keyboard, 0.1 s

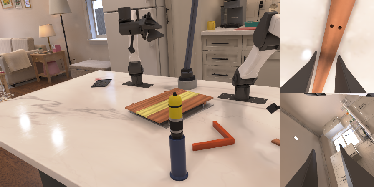R 77 88 1034, 94 -1 -34, 18 87 47, 39. L 414 394 547, 8 98 -16, 89 0 45, 33. Camera 411, -3 32 95, 100 10 0

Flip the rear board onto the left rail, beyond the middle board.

L> x8
